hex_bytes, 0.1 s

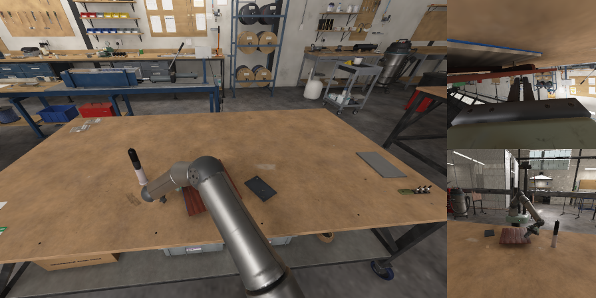R -199 639 635, 45 35 82, -87 0 48, 6. Base. Camera 1456, 0 60 80, 100 0 0

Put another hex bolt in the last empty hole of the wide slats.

7E87F97FB800800800FF0800800800
